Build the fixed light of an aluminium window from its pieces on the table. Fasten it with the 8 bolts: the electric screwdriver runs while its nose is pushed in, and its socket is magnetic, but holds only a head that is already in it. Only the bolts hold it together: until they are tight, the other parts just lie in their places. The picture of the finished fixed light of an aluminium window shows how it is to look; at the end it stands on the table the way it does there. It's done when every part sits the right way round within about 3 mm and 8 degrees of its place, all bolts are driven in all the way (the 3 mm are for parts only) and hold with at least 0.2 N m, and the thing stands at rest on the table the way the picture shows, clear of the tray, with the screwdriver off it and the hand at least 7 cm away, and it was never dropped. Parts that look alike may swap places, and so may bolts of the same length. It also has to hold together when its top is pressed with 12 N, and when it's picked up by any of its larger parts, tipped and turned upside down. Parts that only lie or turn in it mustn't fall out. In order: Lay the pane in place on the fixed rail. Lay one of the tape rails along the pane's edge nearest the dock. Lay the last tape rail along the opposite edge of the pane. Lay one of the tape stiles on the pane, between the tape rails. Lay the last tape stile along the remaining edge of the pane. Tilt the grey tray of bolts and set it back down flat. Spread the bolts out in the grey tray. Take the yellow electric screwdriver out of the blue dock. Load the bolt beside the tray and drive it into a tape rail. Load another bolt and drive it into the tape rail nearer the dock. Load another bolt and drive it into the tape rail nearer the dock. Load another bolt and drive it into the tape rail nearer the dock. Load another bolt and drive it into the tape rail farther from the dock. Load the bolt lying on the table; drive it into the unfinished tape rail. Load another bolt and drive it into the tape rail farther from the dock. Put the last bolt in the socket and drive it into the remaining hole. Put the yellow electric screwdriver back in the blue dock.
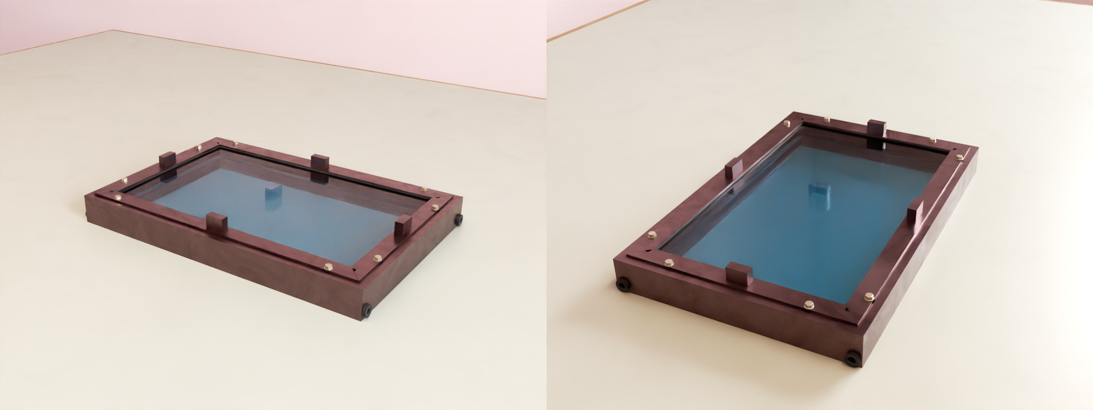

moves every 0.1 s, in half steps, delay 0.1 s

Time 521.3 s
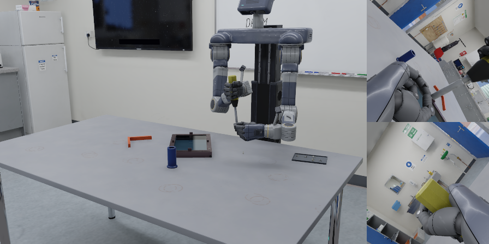C514 R561562657524490403403495477000t536563603i520535571m505534571r491529568l479528567e552605777 L560607671436493576576492564000t517458605i520450607m507455564r490458557l478459553e634608724

L500498503t502487492
L501504502501500502500i502513491m500500499r499500499l500499499
L500508500503500503500i503513490
L500508500
Ri501509482m500510483 L500504503
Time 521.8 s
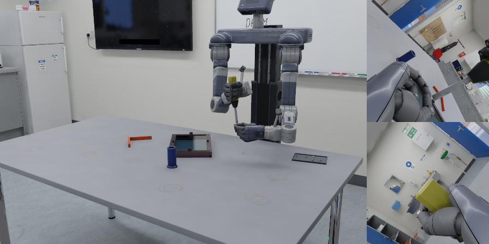C514 R561563657524490403403495477000t536563603i520535571m506534571r491529568l479528567e552605777 L560608671436491576577493564000t517458605i520450607m507455564r490458557l478458552e634608723

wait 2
R500496503
hold
Lt502490494i502510493r500499499
Lt502493496i502508495
L500500503t501495497i501506496
Lt501496498i501505497
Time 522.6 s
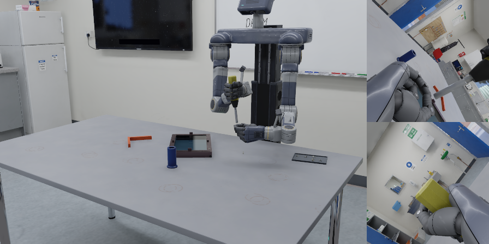C514 R561563657524489403403495477000t536563603i520535571m506534571r491529568l479528567e552605777 L560608671436491576577492564000t517458605i519450607m507455563r490457556l478458552e634608723

Rm499510483 L501502502t501497499i501504498
L503508500t501497499i500503498
L504510502498496501500t501498499r500500501
L503510503498490501500t501498499i500503498m500500501r500501501l501501501
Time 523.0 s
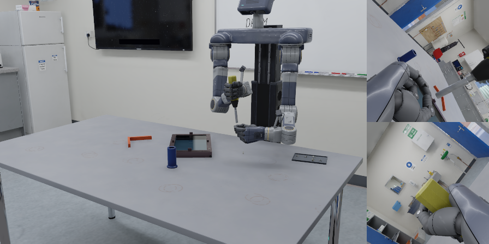C514 R561563657524489403403495477000t536563603i520535571m505534571r491529568l479528567e552605777 L561609670436491576577492564000t517458605i520450608m507455563r490457556l478458551e634608723

L502510506498482501500i501503498m499500502r500501502
Rr498513482 L502508506497472503500t501499500i501502498m499501503r500501502l501501502
L501506504497466505500r500501502
Ri500509482 L501504504498464507500i500502498m500500502r500500502l500500502
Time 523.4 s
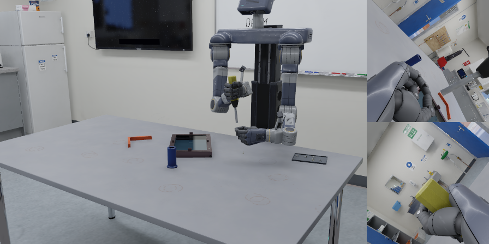C514 R561563657524489403403495477000t536563603i520535571m505534571r491529568l479528567e552605777 L561612670426491567567494574000t517459605i520449608m506456565r490458558l478459553e636610731

Rm500510484 L501502504498466507500m500500502
L501500504497472505500r500500501l500500501
L501498504498482504500
L501498504500492503500m500500501r500501501
